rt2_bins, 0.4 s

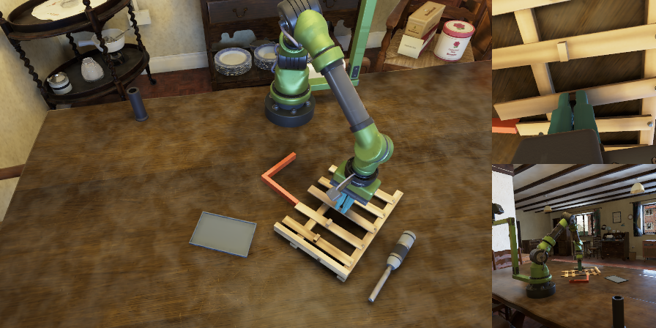R 432 38 802, -7 -8 -99, 73 68 -11, 7. Camera 884 -242 1508, -66 6 -74, 14 99 -4

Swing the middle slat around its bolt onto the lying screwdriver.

0 122 137 131 121 133 97 255
